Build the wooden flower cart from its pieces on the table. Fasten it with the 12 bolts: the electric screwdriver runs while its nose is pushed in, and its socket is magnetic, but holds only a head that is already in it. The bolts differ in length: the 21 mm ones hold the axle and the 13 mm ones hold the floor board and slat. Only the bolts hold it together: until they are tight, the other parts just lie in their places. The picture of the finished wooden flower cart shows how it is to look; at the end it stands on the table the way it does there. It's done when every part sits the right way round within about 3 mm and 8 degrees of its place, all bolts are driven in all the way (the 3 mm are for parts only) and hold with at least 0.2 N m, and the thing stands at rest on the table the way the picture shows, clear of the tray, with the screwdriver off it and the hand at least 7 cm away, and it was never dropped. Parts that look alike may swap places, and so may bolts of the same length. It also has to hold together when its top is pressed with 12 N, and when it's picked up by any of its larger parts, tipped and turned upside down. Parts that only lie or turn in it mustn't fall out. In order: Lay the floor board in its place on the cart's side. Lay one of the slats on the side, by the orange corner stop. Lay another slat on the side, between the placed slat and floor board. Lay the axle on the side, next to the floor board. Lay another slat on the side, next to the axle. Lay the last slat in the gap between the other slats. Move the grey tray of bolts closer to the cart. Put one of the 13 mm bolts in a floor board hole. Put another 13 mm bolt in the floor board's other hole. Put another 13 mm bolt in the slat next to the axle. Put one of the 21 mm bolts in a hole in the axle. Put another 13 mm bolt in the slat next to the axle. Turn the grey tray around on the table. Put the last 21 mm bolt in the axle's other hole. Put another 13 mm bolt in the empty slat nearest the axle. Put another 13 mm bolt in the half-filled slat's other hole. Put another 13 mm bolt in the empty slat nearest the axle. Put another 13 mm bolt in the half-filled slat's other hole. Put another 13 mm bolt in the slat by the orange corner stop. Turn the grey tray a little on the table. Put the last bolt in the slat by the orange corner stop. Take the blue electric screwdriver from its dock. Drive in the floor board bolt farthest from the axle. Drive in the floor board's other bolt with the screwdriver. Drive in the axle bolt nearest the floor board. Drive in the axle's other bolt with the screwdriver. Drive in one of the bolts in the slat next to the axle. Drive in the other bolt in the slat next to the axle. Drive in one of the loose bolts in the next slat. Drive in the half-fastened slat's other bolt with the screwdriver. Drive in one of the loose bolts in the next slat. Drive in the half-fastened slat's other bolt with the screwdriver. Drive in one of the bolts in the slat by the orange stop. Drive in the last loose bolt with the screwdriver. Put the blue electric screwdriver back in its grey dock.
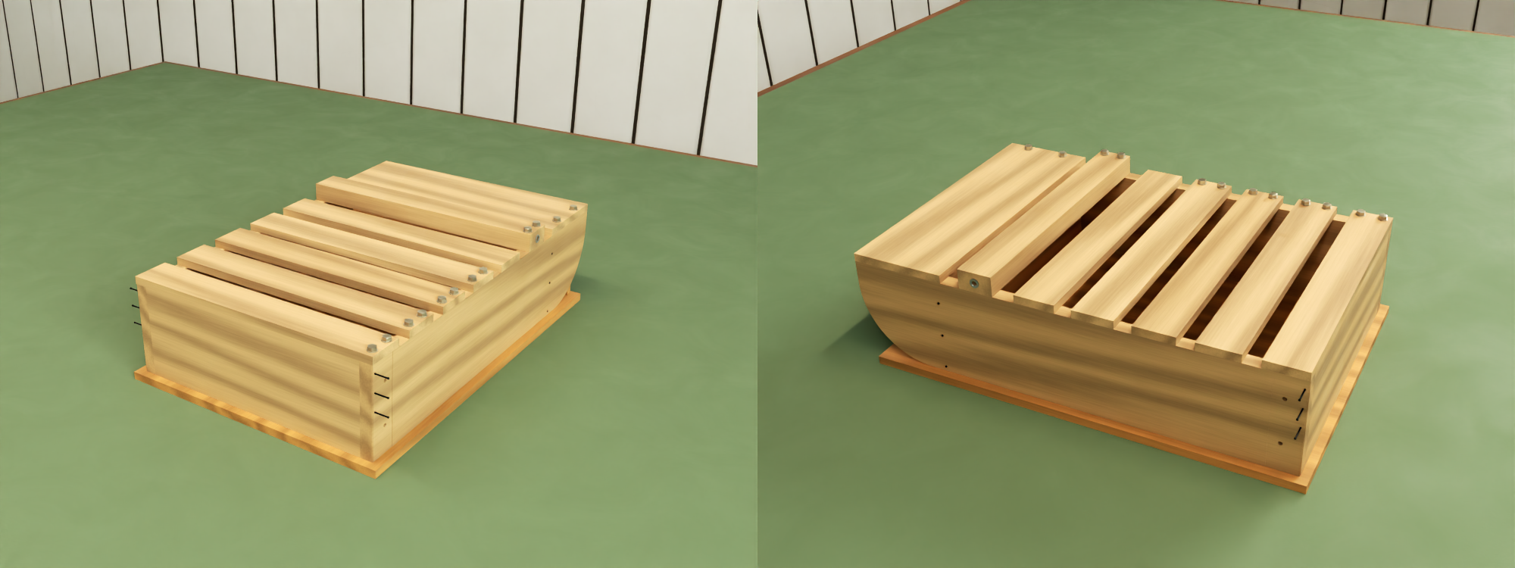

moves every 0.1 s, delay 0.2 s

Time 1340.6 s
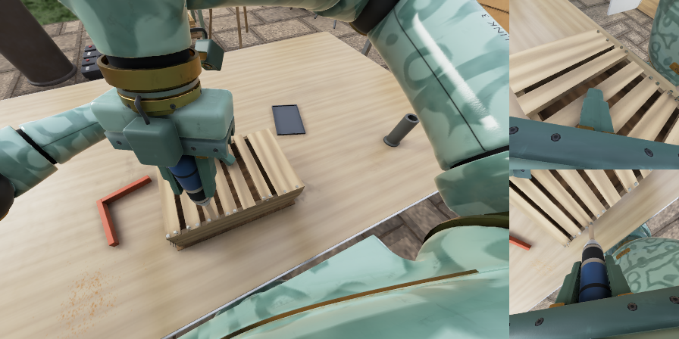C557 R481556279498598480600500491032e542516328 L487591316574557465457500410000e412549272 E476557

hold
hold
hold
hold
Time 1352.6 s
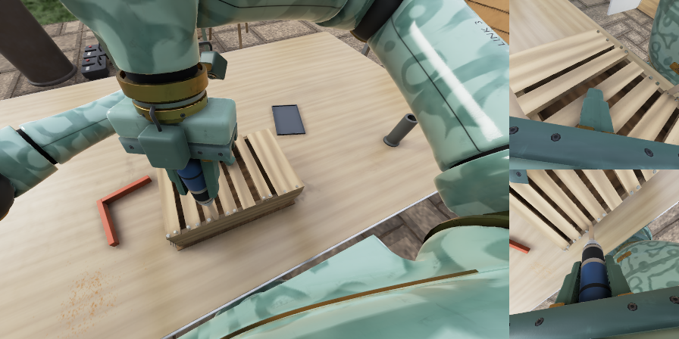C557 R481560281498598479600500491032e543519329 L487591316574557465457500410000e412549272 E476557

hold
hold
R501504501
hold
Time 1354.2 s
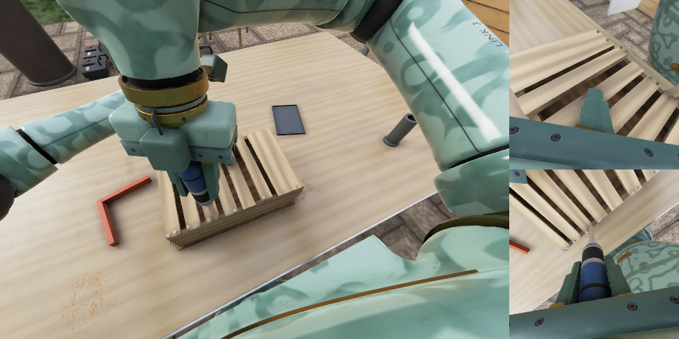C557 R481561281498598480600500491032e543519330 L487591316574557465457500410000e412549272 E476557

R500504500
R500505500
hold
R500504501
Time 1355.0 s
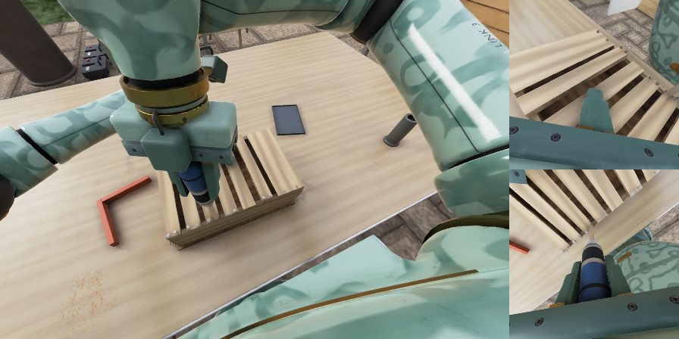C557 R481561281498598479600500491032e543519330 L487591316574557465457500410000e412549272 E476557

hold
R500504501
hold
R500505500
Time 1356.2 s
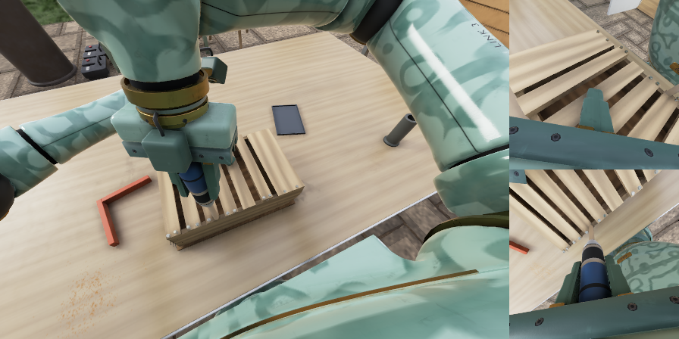C557 R481561281498598479600500491032e543519330 L487591316574557465457500410000e412549272 E476557

hold
Re502493499
hold
hold
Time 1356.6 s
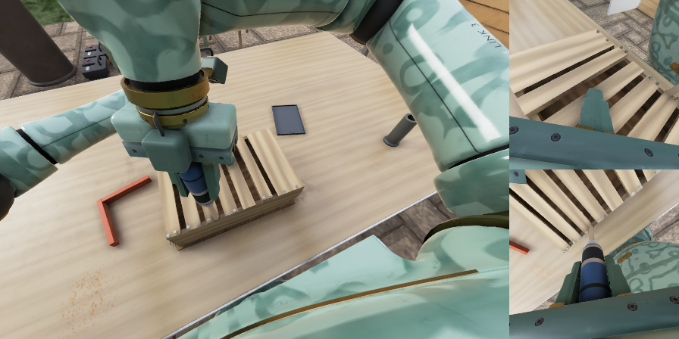C557 R481561281498598479600500491032e543518329 L487591316574557465457500410000e412549272 E476557

hold
hold
R500503500
R500501500
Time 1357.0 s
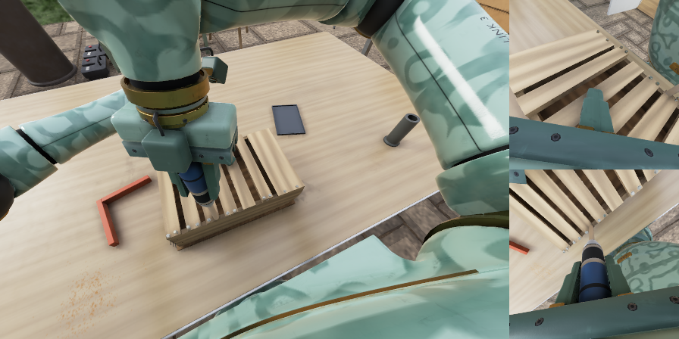C557 R481561281498598479600500491032e543517329 L487591316574557465457500410000e412549272 E476557

R501498500
R501496500
R501494500
R500490501
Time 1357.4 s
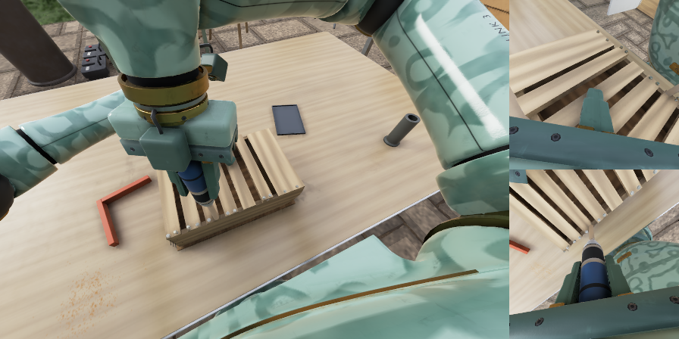C557 R481560280498598480600501491032e543516329 L487591316574557465457500410000e412549272 E476557

R498489499
R495492497
R493495496
R492496495
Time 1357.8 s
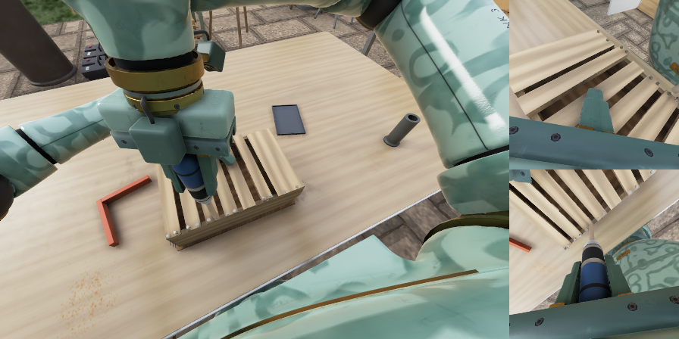C557 R480557280498598480600500491032e542514328 L487591316574557465457500410000e412549272 E476557

R493498495
R495500496
R497500498
hold
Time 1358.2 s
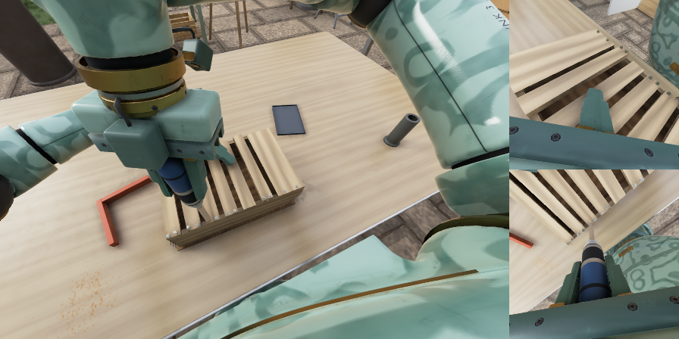C557 R477556278498598480600500491032e539513327 L487591316574557465457500410000e412549272 E476557

hold
hold
hold
hold
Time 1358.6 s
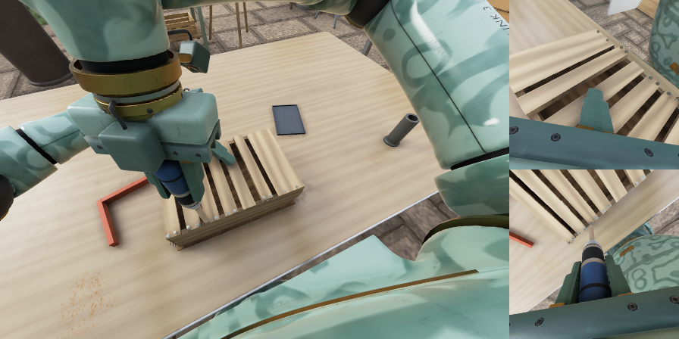C557 R477556278498598480600500491032e538514327 L487591316574557465457500410000e412549272 E476557

hold
hold
hold
hold
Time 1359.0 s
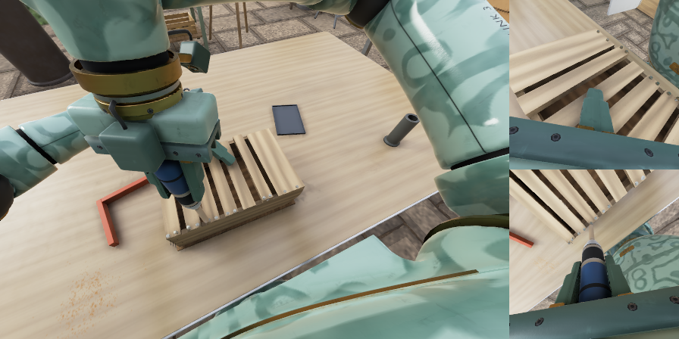C557 R477556278498598480600500491032e538514327 L487591316574557465457500410000e412549272 E476557

hold
hold
hold
hold
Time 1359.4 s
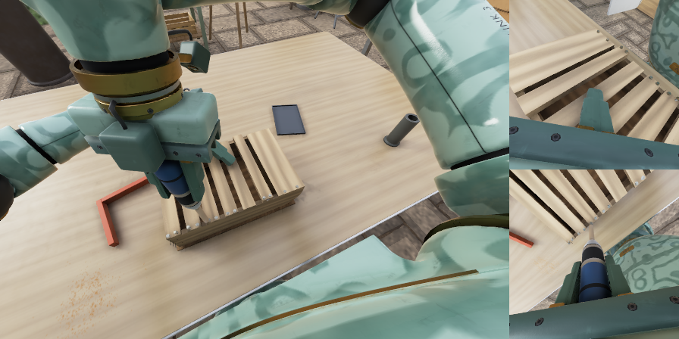C557 R477556278498598480600500491032e538514327 L487591316574557465457500410000e412549272 E476557

hold
hold
hold
hold
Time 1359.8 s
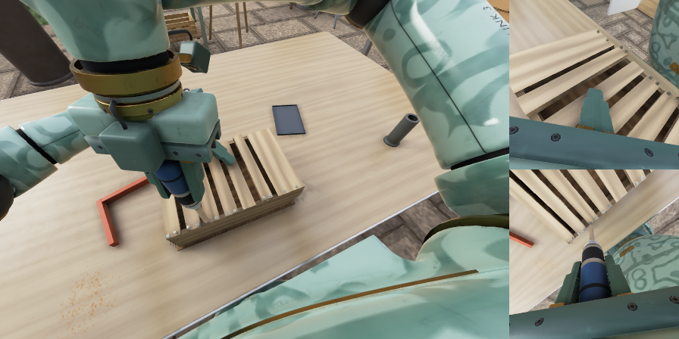C557 R477556278498598480600500491032e538514327 L487591316574557465457500410000e412549272 E476557

hold
hold
hold
hold
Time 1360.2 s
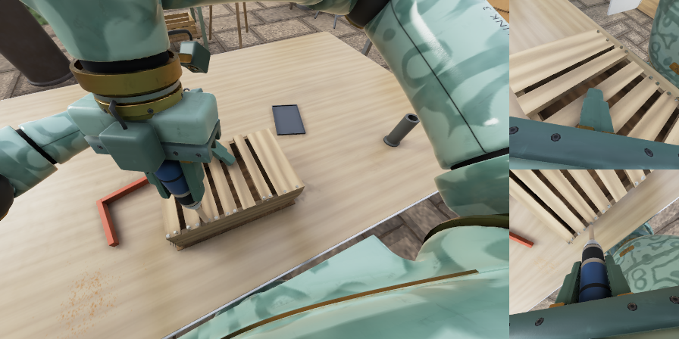C557 R477556278498598480600500491032e538514327 L487591316574557465457500410000e412549272 E476557

hold
hold
hold
hold
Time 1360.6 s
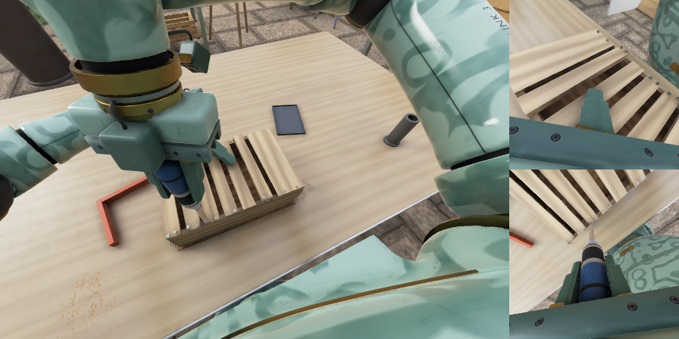C557 R477556278498598480600500491032e538514327 L487591316574557465457500410000e412549272 E476557

hold
hold
hold
hold
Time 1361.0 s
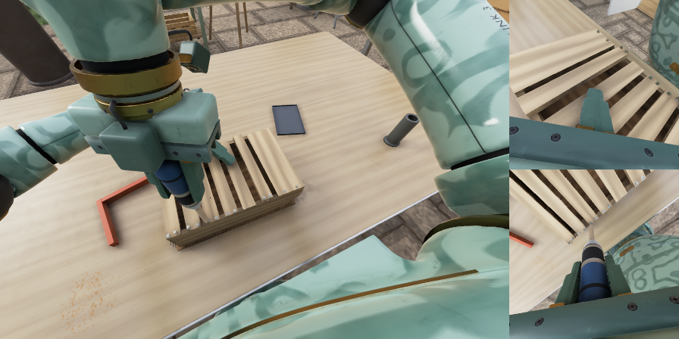C557 R477556278498598480600500491032e538514327 L487591316574557465457500410000e412549272 E476557

hold
hold
hold
hold
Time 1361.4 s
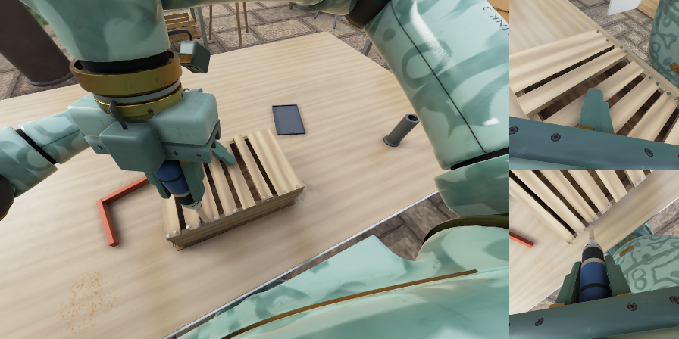C557 R477556278498598480600500491032e538514327 L487591316574557465457500410000e412549272 E476557

hold
hold
hold
hold
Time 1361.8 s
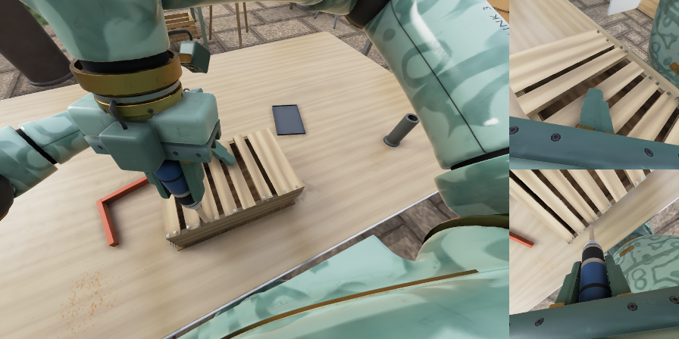C557 R477556278498598480600500491032e538514327 L487591316574557465457500410000e412549272 E476557

hold
hold
hold
hold
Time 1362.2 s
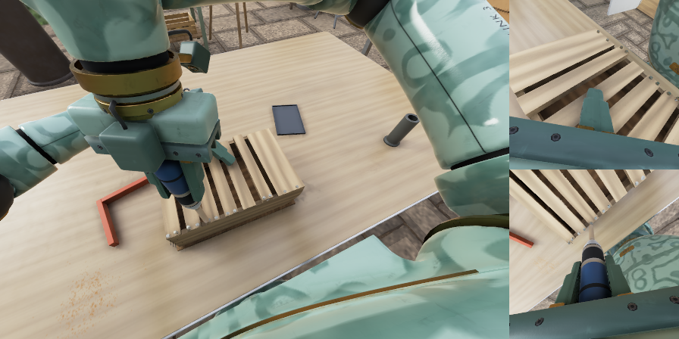C557 R477556278498598480600500491032e538514327 L487591316574557465457500410000e412549272 E476557

hold
hold
hold
hold
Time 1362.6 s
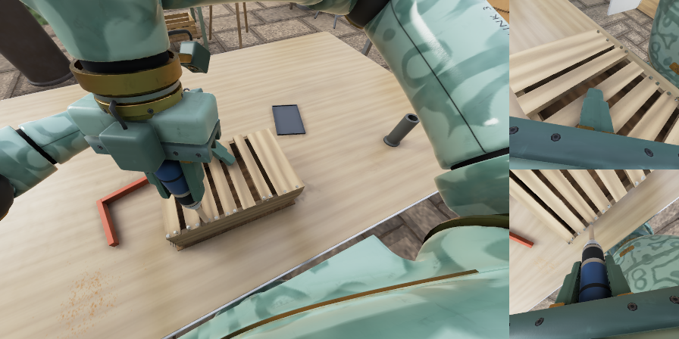C557 R477556278498598480600500491032e538514327 L487591316574557465457500410000e412549272 E476557

hold
hold
hold
hold
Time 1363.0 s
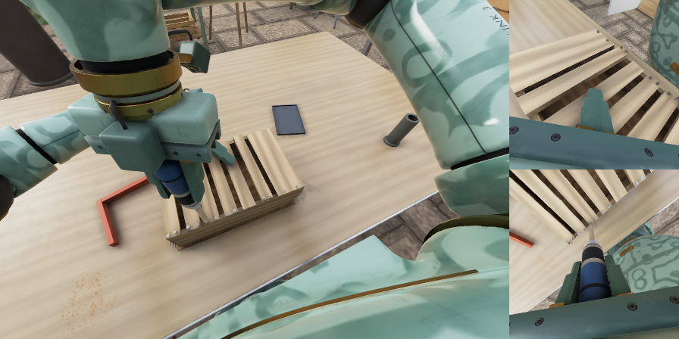C557 R477556278498598480600500491032e538514327 L487591316574557465457500410000e412549272 E476557

hold
hold
hold
hold
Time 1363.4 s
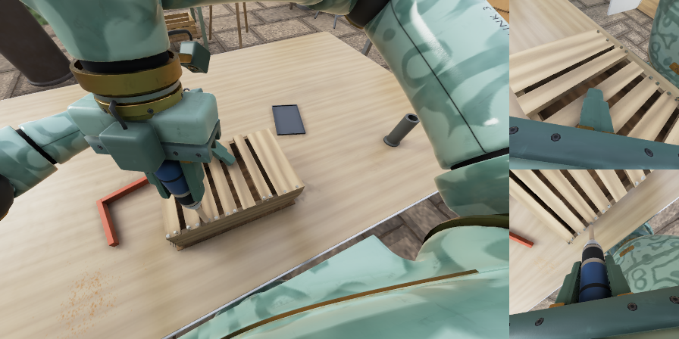C557 R477556278498598480600500491032e538514327 L487591316574557465457500410000e412549272 E476557

hold
hold
hold
hold
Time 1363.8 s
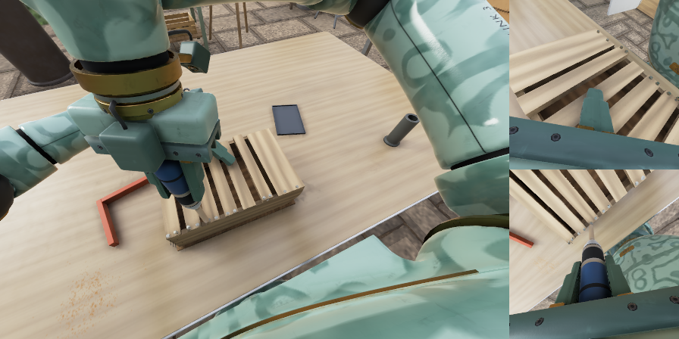C557 R477556278498598480600500491032e538514327 L487591316574557465457500410000e412549272 E476557

hold
hold
hold
hold
